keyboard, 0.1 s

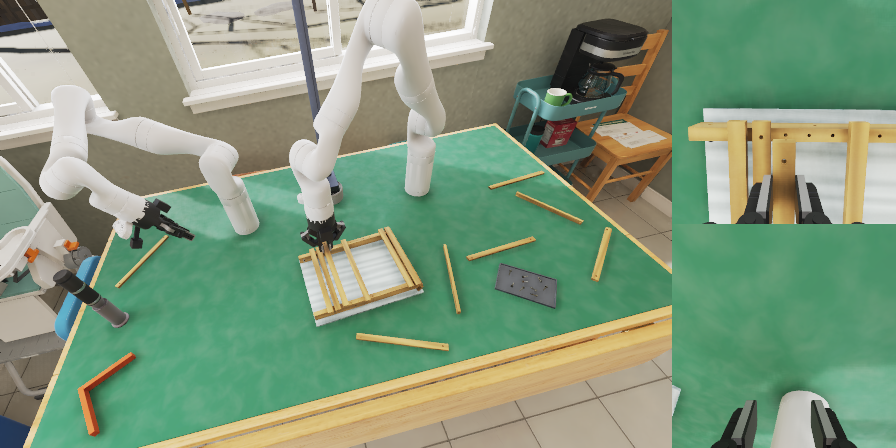R -531 652 629, 42 88 21, -72 18 67, 39. L -99 698 584, -2 100 4, 96 1 29, 15. Camera 795, -7 72 69, 100 10 0

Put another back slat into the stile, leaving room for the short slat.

R> a20 f5 w6 k2 q2 j2 z4 L> a1 w1 x15
